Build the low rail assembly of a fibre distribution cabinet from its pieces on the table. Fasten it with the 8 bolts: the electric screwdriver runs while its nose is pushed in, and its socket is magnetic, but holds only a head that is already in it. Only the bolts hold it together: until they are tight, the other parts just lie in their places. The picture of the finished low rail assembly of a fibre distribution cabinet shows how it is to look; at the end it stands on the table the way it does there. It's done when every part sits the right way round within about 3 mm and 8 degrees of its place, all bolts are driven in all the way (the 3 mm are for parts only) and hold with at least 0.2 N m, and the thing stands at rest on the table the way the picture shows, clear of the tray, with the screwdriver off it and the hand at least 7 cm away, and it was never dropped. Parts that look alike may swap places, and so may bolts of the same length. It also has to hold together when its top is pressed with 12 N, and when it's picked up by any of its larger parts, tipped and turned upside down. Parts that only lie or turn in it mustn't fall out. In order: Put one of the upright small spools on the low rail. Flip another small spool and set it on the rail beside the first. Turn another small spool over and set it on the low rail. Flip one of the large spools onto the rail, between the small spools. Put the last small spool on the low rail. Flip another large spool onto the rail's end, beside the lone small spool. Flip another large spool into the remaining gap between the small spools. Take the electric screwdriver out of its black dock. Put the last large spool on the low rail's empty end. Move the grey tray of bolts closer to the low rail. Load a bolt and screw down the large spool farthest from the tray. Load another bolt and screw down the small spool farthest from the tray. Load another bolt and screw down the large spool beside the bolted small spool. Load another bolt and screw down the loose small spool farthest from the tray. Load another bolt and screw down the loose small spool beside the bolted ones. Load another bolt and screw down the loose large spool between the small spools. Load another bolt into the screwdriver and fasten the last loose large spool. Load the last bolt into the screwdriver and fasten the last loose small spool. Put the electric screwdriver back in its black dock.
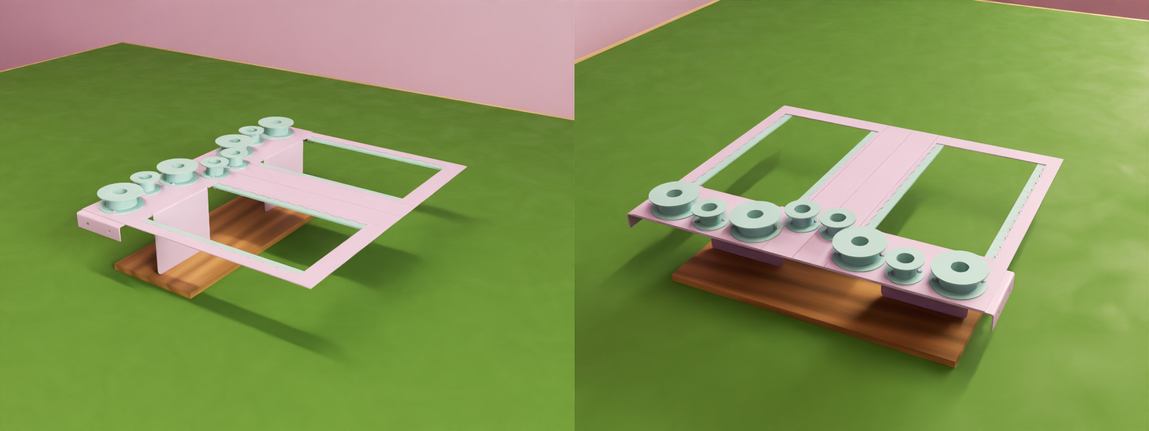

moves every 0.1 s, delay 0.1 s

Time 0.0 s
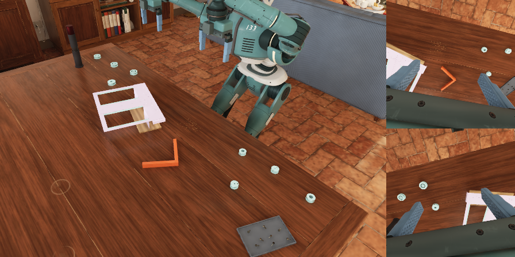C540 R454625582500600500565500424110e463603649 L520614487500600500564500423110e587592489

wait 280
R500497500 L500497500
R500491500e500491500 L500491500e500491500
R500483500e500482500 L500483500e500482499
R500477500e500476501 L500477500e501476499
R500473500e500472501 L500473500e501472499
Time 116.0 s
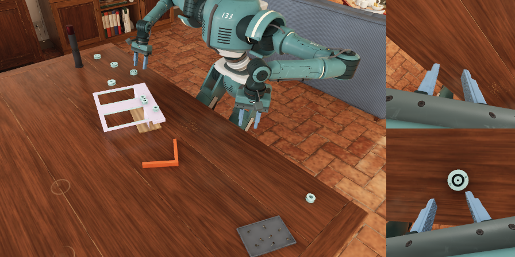C540 R429692610485597479418500557055e475618684 L550661447499600500403498526042e624609464

R493500495504493498500
R487501489509486497500
R481502483514478495500
R480502481515476494500
R485501484512481494500
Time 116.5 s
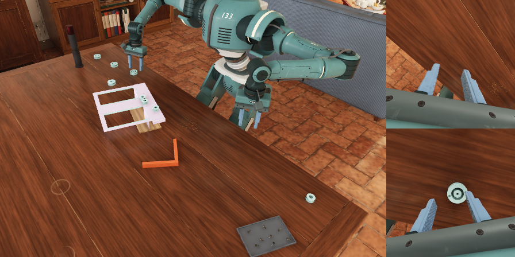C540 R423693605495599491406498535055e459615677 L550661447499600500403499526042e624609464

R491500490507488496500
hold
hold
hold
hold
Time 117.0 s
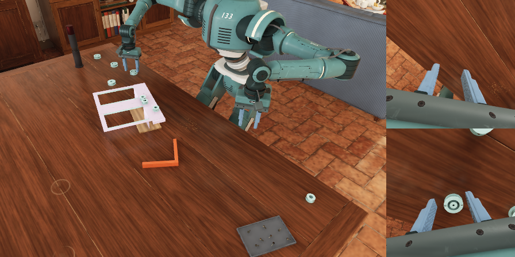C540 R420693601501600499402501521055e447611667 L550661447499600500403498526042e624609464

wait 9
R500501501
R501503505
R502505509
R502507511
R502509511
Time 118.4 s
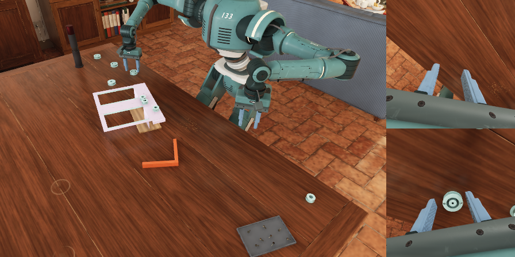C540 R421694604500600499402501521055e448612668 L550661447499600500403498526042e624609464

R501510507
R500508503
R500505501
hold
hold
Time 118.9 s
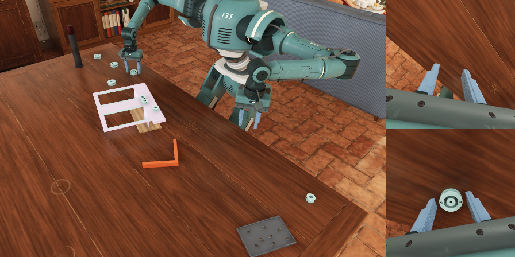C540 R421698607500600499402501521055e450612670 L550661447499600500403498526042e624609464

R500500499500500500482
hold
hold
hold
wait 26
R499499500 L496500503502501501515
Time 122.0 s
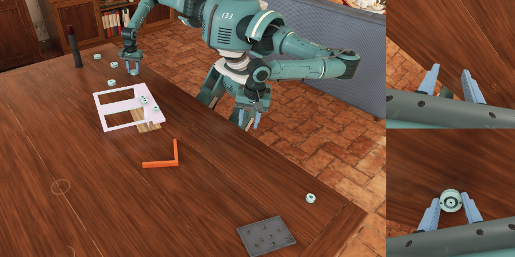C540 R421698606500600499402501521040e449612669 L550661447499600500403498526042e624609464

R499493500 L482499513507505504500
R500486498499499500500 L466498523513509507500
R504480489494497497500 L456497530517511510500
R508476477488494495500 L452495532518512512500
R513474464481491492500 L452494532518512513500
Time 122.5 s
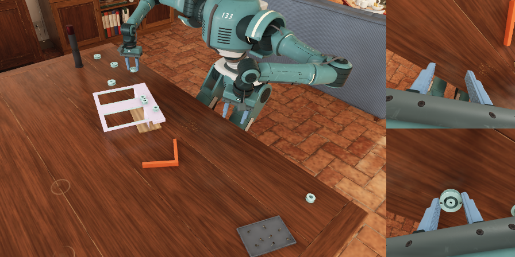C540 R422692603503600493402504518040e451612671 L535660457489597521409482536057e617613459

R516474455476489491500 L453493531518512514500
R516474452473488491500 L454492531518512515500
R515472451472488492500 L454492531517511516500
R515472451471489493500 L454492531516510516500
R515472451471490494500 L453492530516509517500
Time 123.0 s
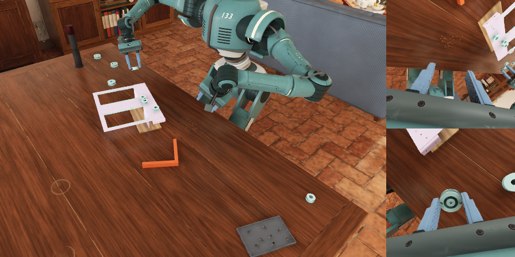C540 R430677579522586453402520491040e451612671 L510656474474580554427447543057e601622453

R515472453470491495500 L453492529516509518500e468520496
R515471454470491496500 L453492529515508518500
R515470456469492496500 L453491529515507519500
R515468456469493497500 L454491530515506520500
R514469457469495498500 L454493529515506520500
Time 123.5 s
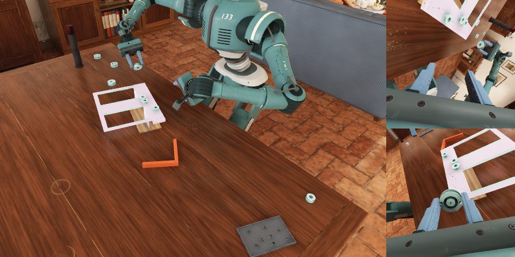C540 R438661555538548421408515465040e445612666 L486651490463550578456416532057e583634451

R513470457469497498500 L454493529514505520500
R512472459471498498500 L454492529514503521500
R512476461475499499500e481510470 L456491528514502521500
R513483466483499499500 L457490527514501520500
R513490471490500500500 L461491527512501518500
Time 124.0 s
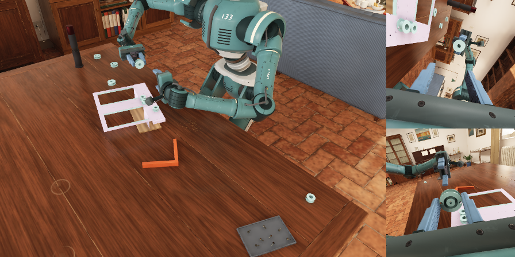C540 R444647533543505410410497457040e436614653 L462646505457512590492401510057e562650460

R510496480 L472494527507500511500
R507499488 L484498524
R503500494 L492500517
R501500498 L495500511
L497500505
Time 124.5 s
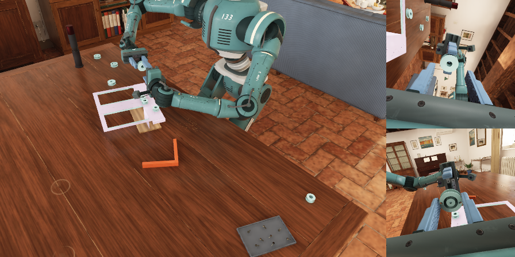C540 R448645525543500410410495457040e432617645 L451644517457498590505400501057e550657469

hold
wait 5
L500500501
L499500504
L497500507
L496501510
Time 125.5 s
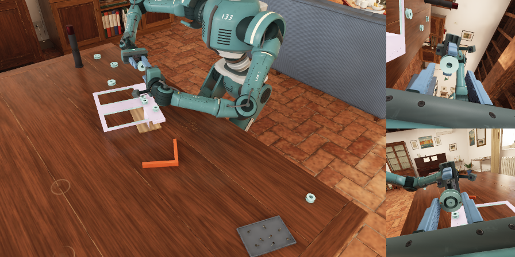C540 R448645525543500410410495457040e432618645 L451644518457499590505400501057e549657469

L495502512
L495502512
L495500511
L495500509
L496500507
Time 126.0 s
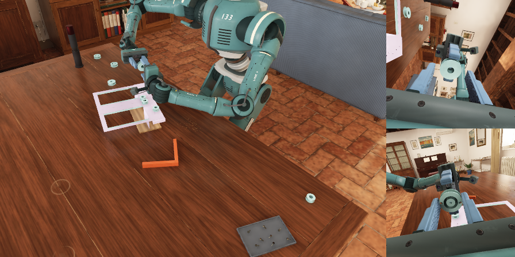C540 R448645525543500410410495457040e432618645 L448645524457498590505400501057e546658471

hold
hold
L500500500500500500480
hold
hold
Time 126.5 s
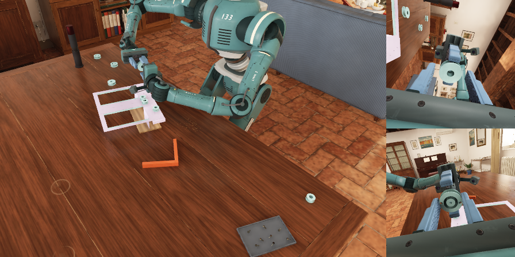C540 R448645525543500410410495457040e432618645 L447645526457499590505400501053e545658472

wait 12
R500500500500500500515
hold
R500499501
R498499504
R495499510
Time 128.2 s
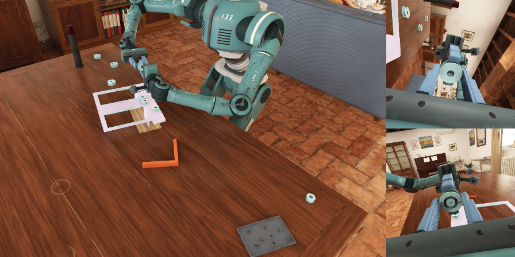C540 R448645525543500410410495457041e432617645 L447645526457499590505400501040e545658472

R491501518 L502500496
R488502525502500498500 L504500492
R487504531510500494500 L506502489495500501500
R488506535520501489500 L507506487489501503500
R489507536527503485500 L506510489481502505500
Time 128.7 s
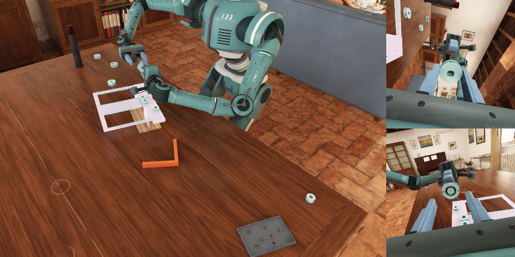C540 R443646536543503410410501457055e436615653 L449645523457501590506400503040e547657470

R489508536530505482500 L504513492475502507500
R488508536531508482500 L503515493471504508500
R488509537532510482500 L503516493469506507500
R487509538532513483500 L503516492469509507500
R487510539533515483500 L504516492469511506500
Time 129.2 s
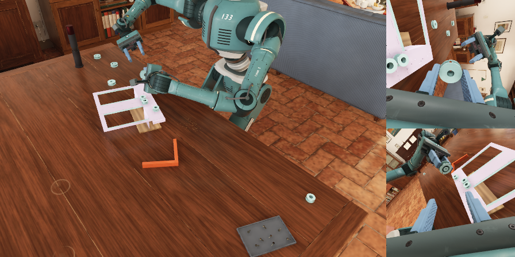C540 R437650555539537416414546480055e448612668 L451652519460535585519413545040e546647463

R487510540533517484500 L504516491469512505500
R487509540532520485500 L504516491469514504500
R488509540531522487500 L505516491469516503500
R488509541530524489500 L505515491470517502500
R487509542529525491500 L505514490471518500500
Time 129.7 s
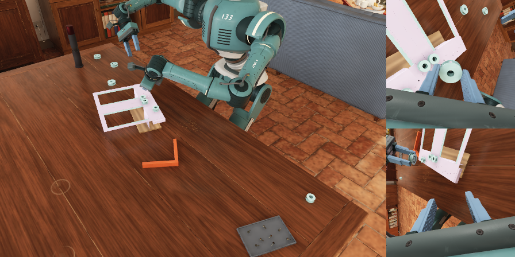C540 R431655577530571436434564540055e456613675 L453661515472574561542452577040e540634461

R487508543529527493500 L505513490472520498500
R487508542528529495500e506502504 L506512489473521497500
R487507541526530497500 L506512489474521495500
R486506541525530499500 L505512489476520494500
R486506542524531501500 L504512490478519493500
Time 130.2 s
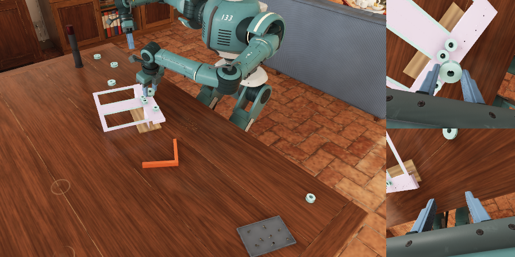C540 R424659599514593467475536590055e460614678 L456668509491597523570490571040e529623464

R487506541522531503500 L503514493485514494500
R488504538520529505500e504501502 L502515497493507497500
R492503526514520504500 L501511499
R496501510 L501505500
L500501500
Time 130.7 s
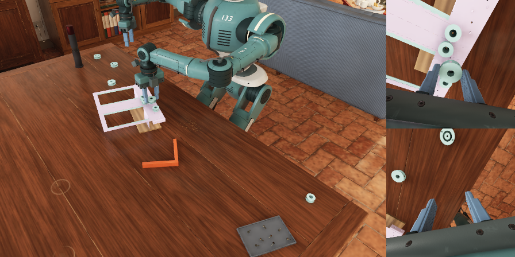C540 R417661619500600499524501597055e463613679 L458675506500600501583499556040e523621469

R500500500500500500500
hold
hold
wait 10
L500503500
L499507500
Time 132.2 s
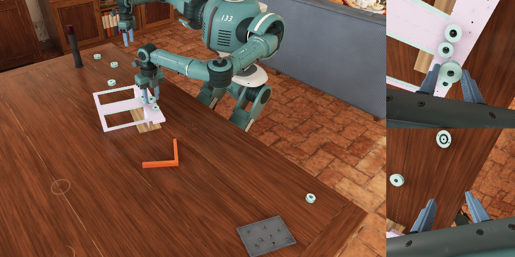C540 R417662620500600500525500597055e463613679 L458676506500600502583499556040e524621469

L500510500
L500511500
L500508500
L499505500
L500503500
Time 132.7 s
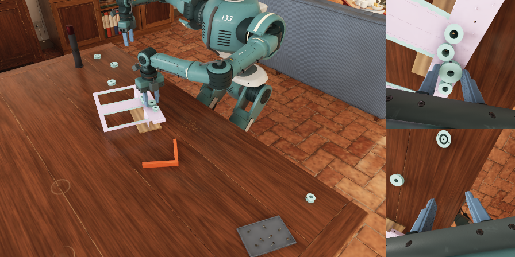C540 R417662620500600500525500597055e463613679 L458680506500600502583499556040e524623469

L500503500
hold
hold
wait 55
L500502500500500500508
hold
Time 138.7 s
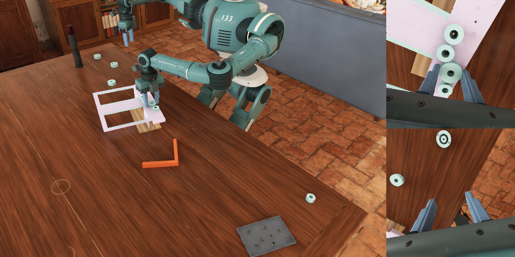C540 R417661620500600500525500597055e463613679 L458681506500600502583499556040e524624469

L500501500
hold
L500496500
L500490500
L504486497500499499500
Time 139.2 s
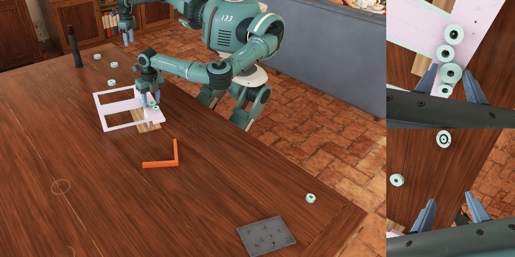C540 R417661620500600500525500597055e463613679 L458680506500600502583499556048e524624469

L513485489500497499500
L523487480500494499494
L532491471500492498500
L537496467500490498500
L538498465500490497500
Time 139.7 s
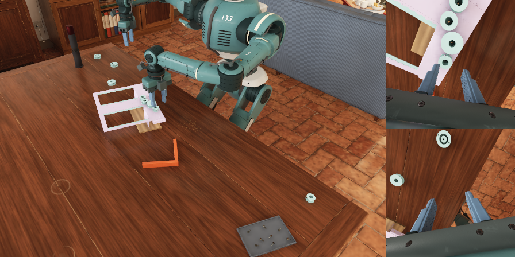C540 R417662620500600500525500597055e463613679 L468674497502600502577497564042e532620462

L538498466500490497500
L539497467500490497500
L540498467500490497500
L540501465500490497500
L539503465500490498500
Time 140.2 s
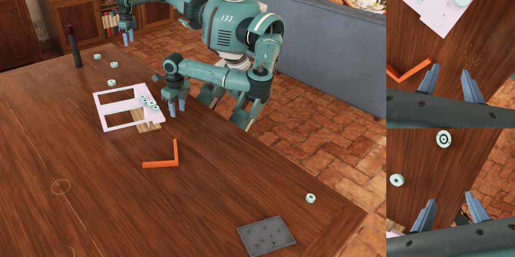C540 R417662620500600500525500597055e463613679 L489673478506600502564494577042e554619451

L540505467500490498500
L540506468500490497500
L539507467499490497500
L539507467499490497500
L540507466499490497500
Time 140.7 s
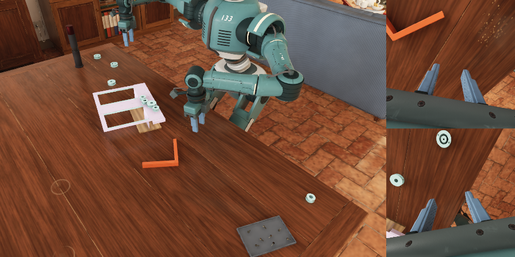C540 R417662620500600500526500597055e463613679 L509676460509599503548493587042e577619448

L540507465499490498500
L539506466499490498500
L539506467499490497500
L539507466499490497500
L539508465499490497500
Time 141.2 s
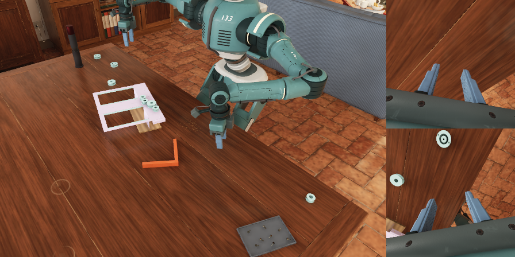C540 R417662620500600500526500597055e463613679 L530679442513599504531492595042e596618450

L540508466499491497500
L540508467499491498500
L540508467498490498500
L540509466498490497500
L538510467498490497500
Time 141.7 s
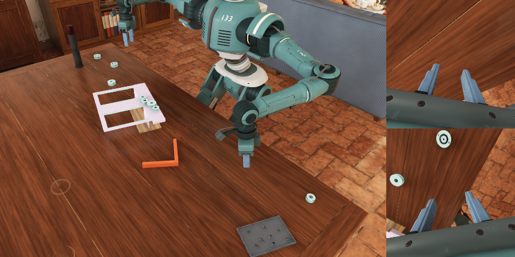C540 R417661620500600500525500597055e463613679 L551684424516599505513493599042e608617454

L538511468498490497500
L539510467498490497500
L541508466498490498500e502497501
Re500500500 L541508466498491498500
L539507468498491497500e497500498
